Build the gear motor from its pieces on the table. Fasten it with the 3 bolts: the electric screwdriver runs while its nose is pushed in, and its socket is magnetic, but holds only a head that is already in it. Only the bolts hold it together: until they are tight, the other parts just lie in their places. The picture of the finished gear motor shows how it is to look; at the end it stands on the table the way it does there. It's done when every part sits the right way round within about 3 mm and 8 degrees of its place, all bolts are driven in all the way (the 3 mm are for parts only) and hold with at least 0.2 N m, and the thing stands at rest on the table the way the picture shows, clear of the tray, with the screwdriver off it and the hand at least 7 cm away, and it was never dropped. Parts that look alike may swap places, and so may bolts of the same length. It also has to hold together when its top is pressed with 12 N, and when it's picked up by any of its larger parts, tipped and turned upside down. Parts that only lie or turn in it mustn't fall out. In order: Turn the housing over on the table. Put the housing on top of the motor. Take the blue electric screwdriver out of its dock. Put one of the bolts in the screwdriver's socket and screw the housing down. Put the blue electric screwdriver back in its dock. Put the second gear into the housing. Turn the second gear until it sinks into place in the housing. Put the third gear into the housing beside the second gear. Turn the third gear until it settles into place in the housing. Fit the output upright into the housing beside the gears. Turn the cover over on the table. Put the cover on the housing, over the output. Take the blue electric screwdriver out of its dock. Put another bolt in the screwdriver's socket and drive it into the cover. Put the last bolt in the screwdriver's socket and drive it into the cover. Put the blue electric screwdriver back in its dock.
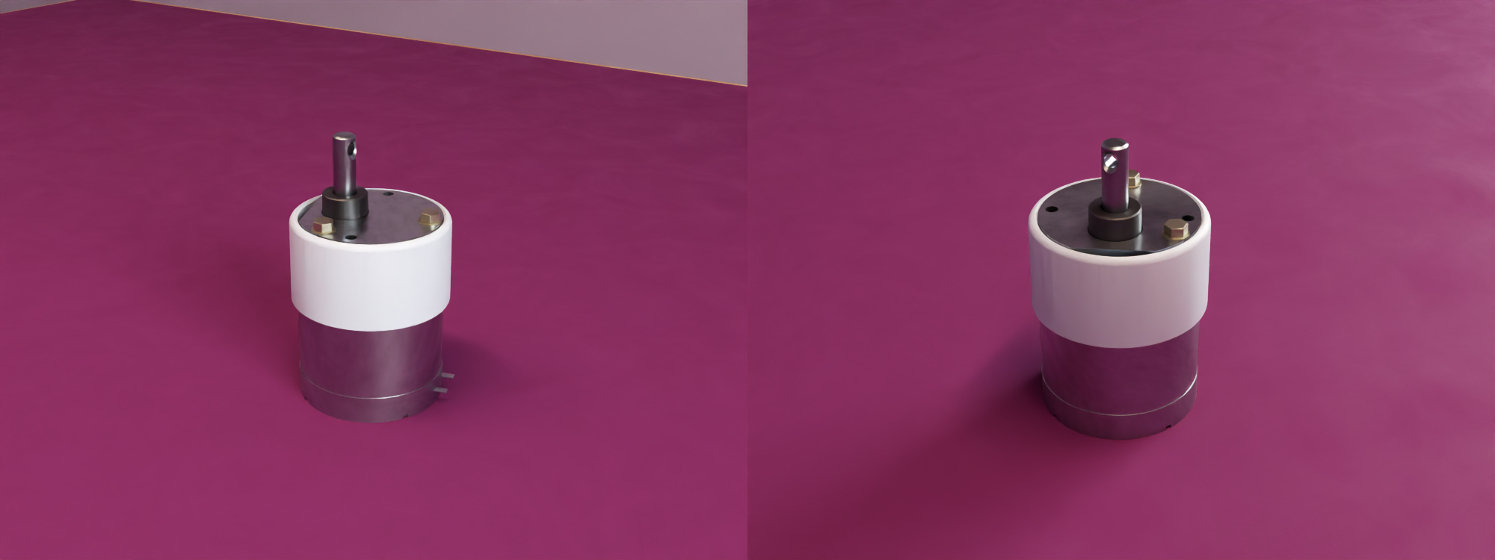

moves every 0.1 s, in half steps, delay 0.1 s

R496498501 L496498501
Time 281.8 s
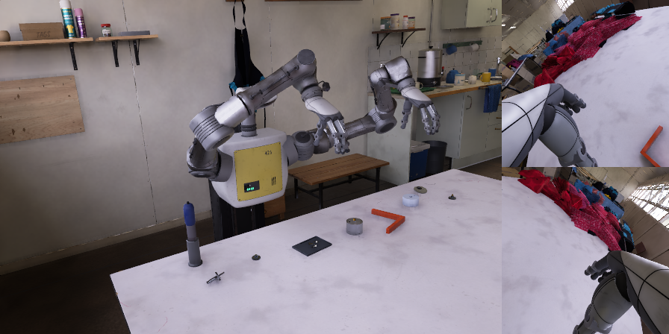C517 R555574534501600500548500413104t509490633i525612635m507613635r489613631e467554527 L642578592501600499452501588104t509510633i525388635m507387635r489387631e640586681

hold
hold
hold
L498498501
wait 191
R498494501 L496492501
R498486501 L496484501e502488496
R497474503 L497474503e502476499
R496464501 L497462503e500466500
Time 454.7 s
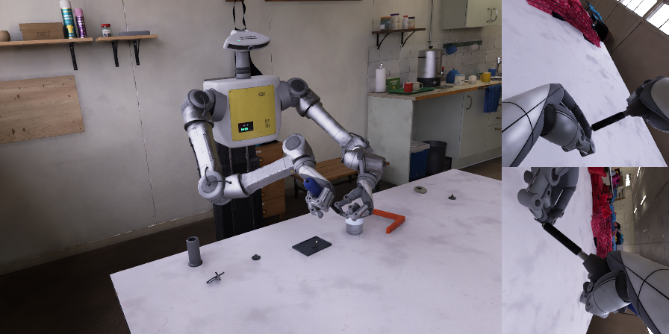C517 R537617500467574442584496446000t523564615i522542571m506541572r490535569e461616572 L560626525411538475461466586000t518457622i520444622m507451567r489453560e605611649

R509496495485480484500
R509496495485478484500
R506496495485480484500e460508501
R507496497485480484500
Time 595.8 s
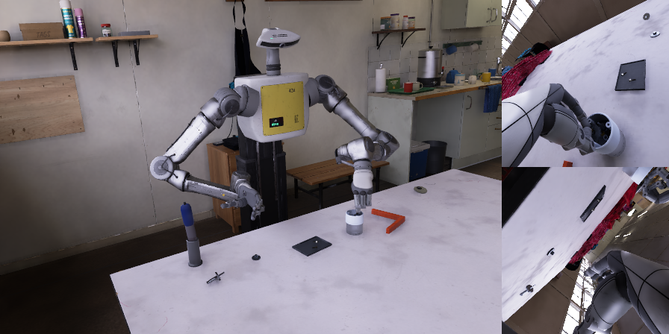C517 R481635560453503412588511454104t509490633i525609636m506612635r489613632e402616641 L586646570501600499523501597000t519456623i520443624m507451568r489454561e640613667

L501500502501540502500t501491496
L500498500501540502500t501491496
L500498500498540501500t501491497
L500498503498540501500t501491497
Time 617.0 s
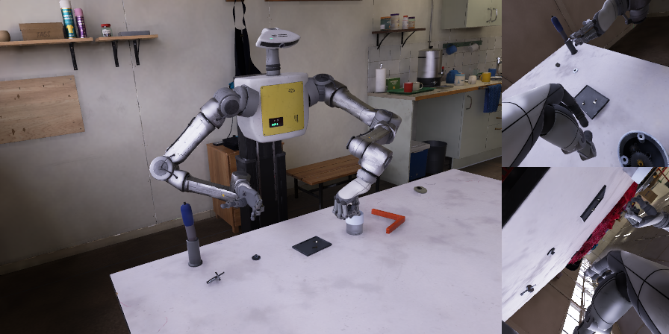C517 R481635560453503412588511454104t509490633i525609636m506612635r489613632e402616641 L572644554506599511595491529000t518461622i519437624m507453580r489457571e629583632

hold
L500500503
L501498504500500500500
hold
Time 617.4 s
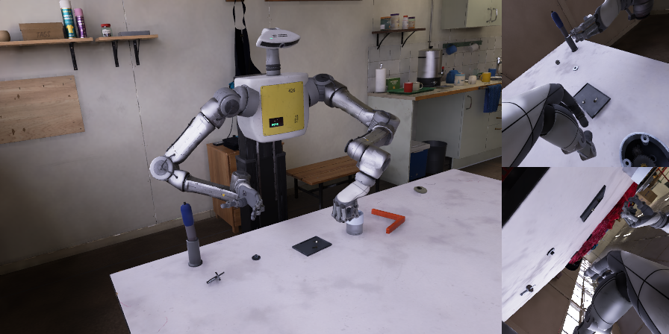C517 R481635560453503412588511454104t509490633i525609636m506612635r489613632e402616641 L572646553507599511595490530000t518461622i519437624m507453580r489457571e627583631

hold
L500498503
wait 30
Lt500499498i499498504
Lt502493489i498502509
Lt504487476i499510510
Lt504493469i500511507
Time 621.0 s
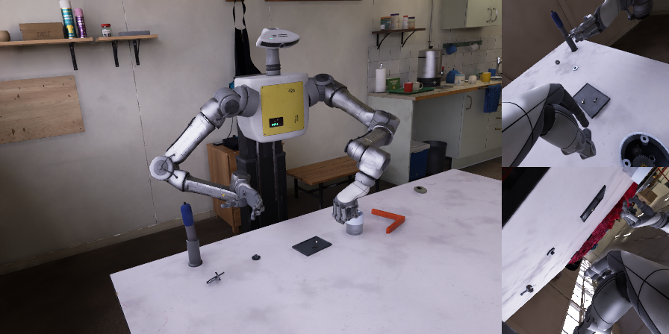C517 R481635560453503412588511454104t509490633i525609636m506612635r489613632e402616641 L572646553507599511595490530000t519457617i518436631m507453580r489457571e627584631

Lt503496475i501510501
Lt501502486i501505499
Lt500502495i501503499
Lt500502498i500501500
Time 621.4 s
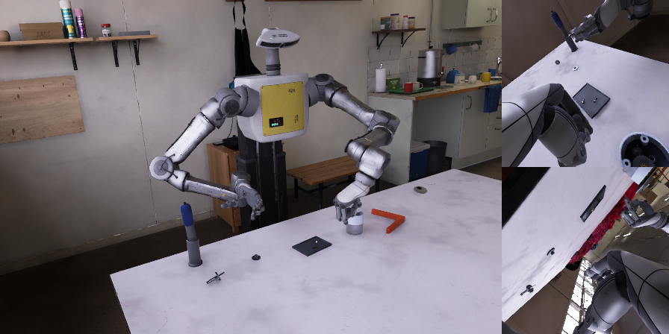C517 R481635560453503412588511454104t509490633i525609636m506612635r489613632e402616641 L572646553507599511595490530000t523451588i519448634m507453580r489457571e627584631

hold
hold
L503496503
L503488507498500501500
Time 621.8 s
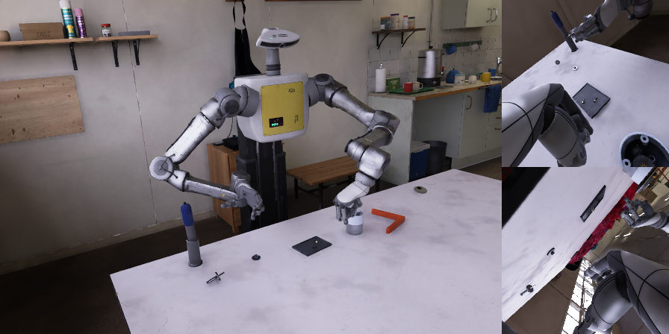C517 R481635560453503412588511454104t509490633i525609636m506612635r489613632e402616641 L572646553507599511595490530000t523452587i519448635m507453580r489457571e627584631

L510478515497500503500e523490510
L519472531494500505500
L529472546492500506500
L541480564492500506500
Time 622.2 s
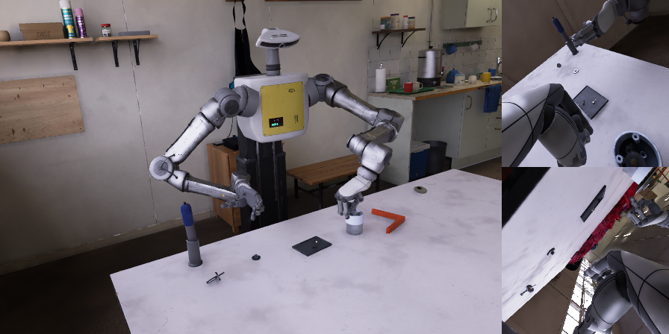C517 R481635560453503412588511454104t509490633i525609636m506612635r489613632e402616641 L574642557505600508595493531000t523452587i519448635m507453580r489457571e632582634

L546488570491500508500
L544500567491500508500
L538506557494500505500
L526508538498500504500
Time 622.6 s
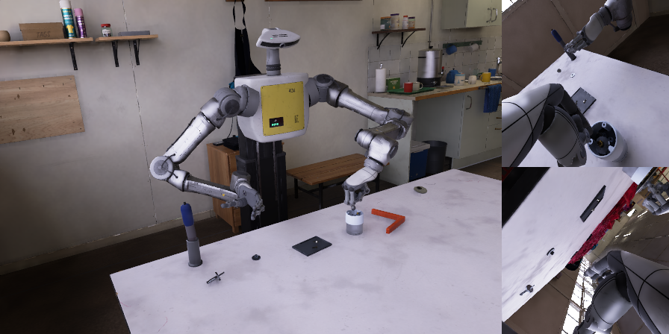C517 R481635560453503412588511454104t509490633i525609636m506612635r489613632e402616641 L583641570500600501595499531000t523452587i519448635m507453580r489457571e647585649

L515506522500500503500
L505502509
L501500504
hold
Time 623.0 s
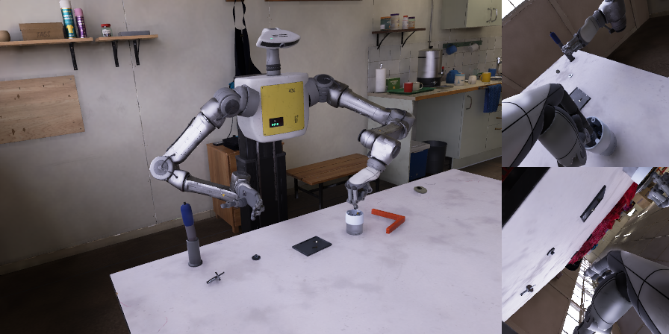C517 R481635560453503412588511454104t509490633i525609636m506612635r489613632e401616641 L586642574499600500595501531000t523452587i519448635m507453580r489457571e651587655

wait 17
L501502502
L501506502
L501514502
L500520503
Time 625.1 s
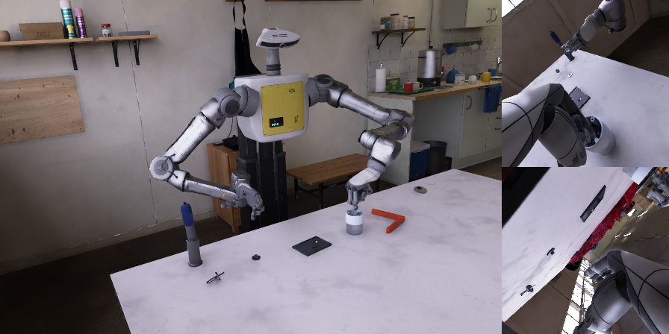C517 R481635560453503412588511454104t509490633i525609636m506612635r489613632e402616641 L586643574499600500595501531000t523452587i519448635m507453580r489457571e651587655

L500518503
L501510502
L501506502497502500500
L501504502
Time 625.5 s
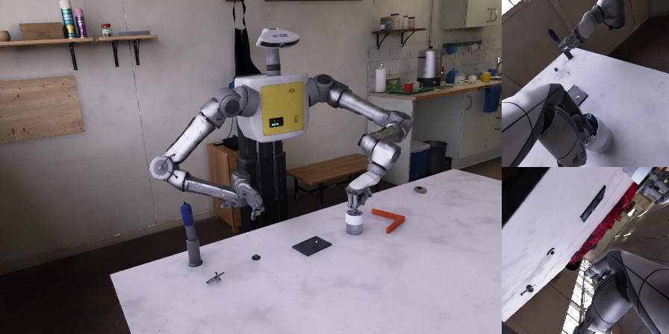C517 R481635560453503412588511454104t509490633i525609636m506612635r489613632e402616641 L586646574499600500595501531000t523452587i519448635m507453580r489457571e650589655

L500502503
L501502502
L498500501
hold
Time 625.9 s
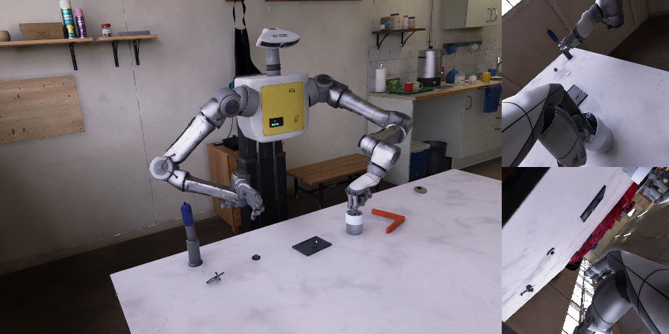C517 R481635560453503412588511454104t509490633i525609636m506612635r489613632e402616641 L586647574499600499595501530000t523452587i519449634m507453580r489457571e650589655

L498500501
L498498501
L496498501
L496500501
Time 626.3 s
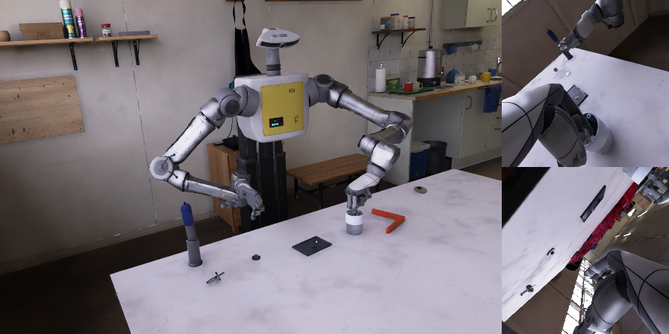C517 R481635560453503412588511454104t509490633i525609636m506612635r489613632e402616641 L585647573499600499595501530000t523452587i519449634m507453580r489457571e650589655

L496500501i500498501
hold
L497500500
hold
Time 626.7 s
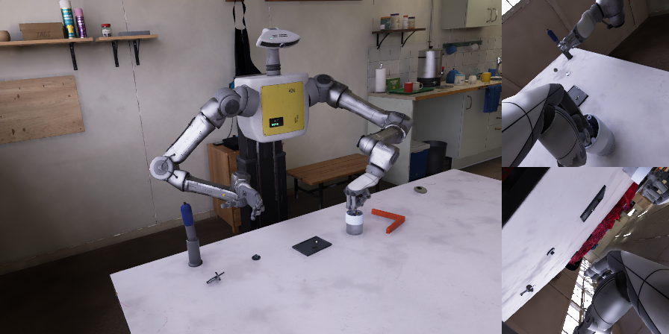C517 R481635560453503412588511454104t509490633i525609636m506612635r489613632e402616641 L584647573499600499595501530000t523452587i519449634m507453580r489457571e649590655

L497498500i499497501
L497498500i499496501
hold
L499498498i499497501
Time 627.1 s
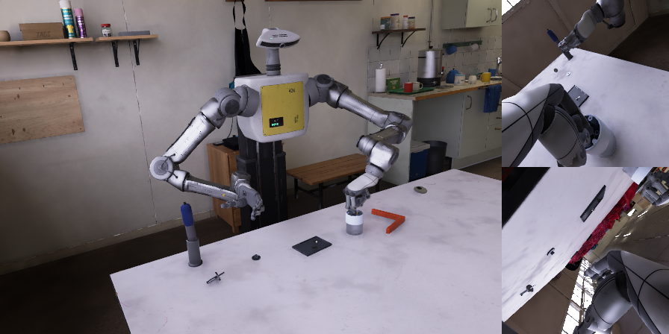C517 R481635560453503412588511454104t509490633i525609636m506612635r489613632e402616641 L584647573499600499595501530000t523452587i519449634m507453580r489457571e649590654

L499498498i499496501
L499498498
hold
Li499496501
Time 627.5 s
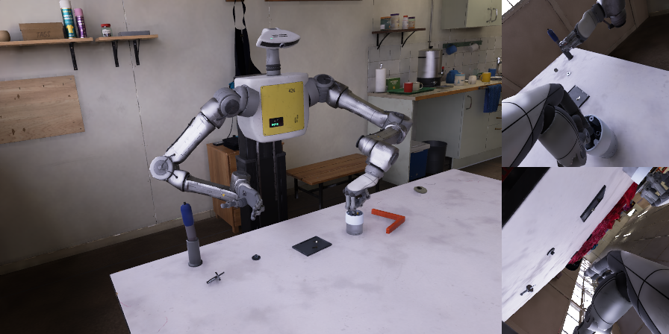C517 R481635560453503412588511454104t509490633i525609636m506612635r489613632e402616641 L583647572499600499595501530000t523452587i519449634m507453580r489457571e648590653

hold
hold
Li499495501
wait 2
L501500504
L502500506
Li499495502
L504498505e503494500
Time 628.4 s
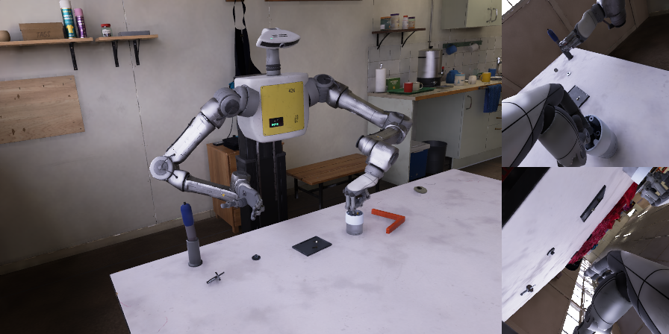C517 R481635560453503412588511454104t509490633i525609636m506612635r489613632e402616641 L584647572499600499595501530000t523452587i518448635m507453580r489457571e648590654

L504500505i499496501
L504500505
L504500505i500502499
L504502505i500503499
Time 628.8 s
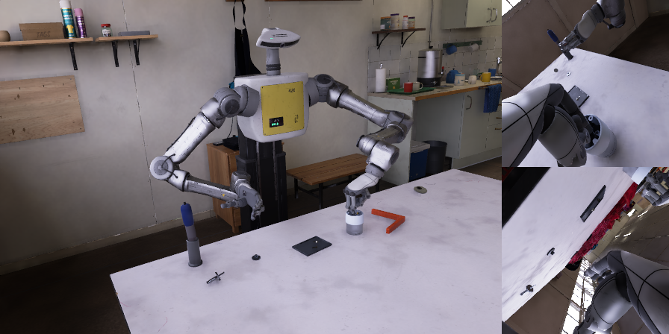C517 R481635560453503412588511454104t509490633i525609636m506612635r489613632e402616641 L584647573499600499595501530000t523452587i518445636m507453580r489457571e649589654

L504502505i501505499
L507500505i500501500
hold
L505500503
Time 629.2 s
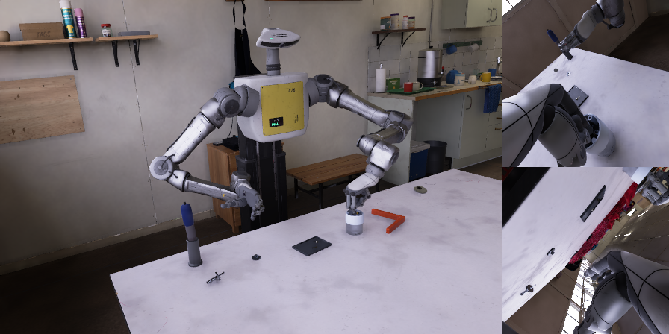C517 R481635560453503412588511454104t509490633i525609636m506612635r489613632e402616641 L585647573499600499595501530000t523452587i518447635m507453580r489457571e649589654

L505500503
L505500503i500501500
L505502503i500502499
hold
